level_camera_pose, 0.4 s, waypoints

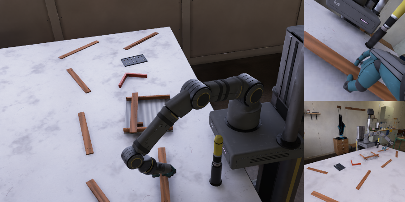R -17 1022 885, -1 97 26, 100 0 3, 17, tips 14 18 91, 15 58 92, 5 38 53. Base. Camera 1802, -4 59 80, 100 6 0
R496756471499597526600500503017t500500500i500500500m500500500 B500500500

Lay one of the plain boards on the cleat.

R496745471499597526600500504003t500510496i501488495
